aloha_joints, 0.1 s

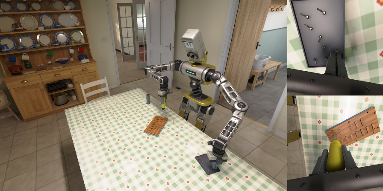R joints 84 27 -89 112 -95 90 -20, 366 -52 221, 0 0 -100, 96 27 0, 32. L joints 39 63 -58 59 -101 66 -131, 410 535 15, 0 0 -100, -85 53 0, 2. Torso joints 460. Base. Camera 1138 885 936, -46 -76 -47, -84 54 -5
[0.681, 1.093, -1.011, 1.022, -1.762, 1.156, -2.284, 0.01, 1.475, 0.463, -1.551, 1.955, -1.654, 1.578, -0.354, 0.29, 0.460, 0.000, 0.000, 0.000]

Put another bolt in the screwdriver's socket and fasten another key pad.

[0.681, 1.090, -1.012, 1.017, -1.760, 1.155, -2.287, 0.00, 1.475, 0.467, -1.550, 1.958, -1.653, 1.579, -0.354, 0.00, 0.460, 0.000, 0.000, 0.000]
